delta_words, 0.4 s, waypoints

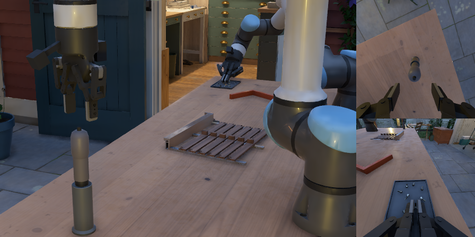R 218 486 2202, -36 57 -74, -90 -1 43, 6. L -180 257 903, 0 100 0, -71 0 70, 63. Camera 513, 0 29 96, 100 -1 0

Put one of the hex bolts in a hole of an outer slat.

R up 12 tipaway 0 close 6
